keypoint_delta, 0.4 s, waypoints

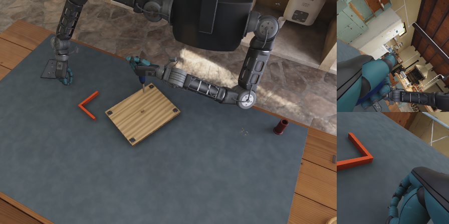R -554 1137 934, 12 99 -2, -24 1 -97, 0, tips 18 38 106, 20 51 108, 6 44 67, -10 42 60. L -154 833 842, -53 -3 85, 85 4 53, 0, tips 54 -100 78, 22 -39 75, 5 -39 76, -11 -36 74. Base. Camera 1172, 0 84 54, 100 0 0

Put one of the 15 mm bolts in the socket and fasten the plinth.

R558494479497501481514496481t500502499i500497498m500500500r500500500 L500499500500501500500501500t500500500i501499495m500497495r500499497
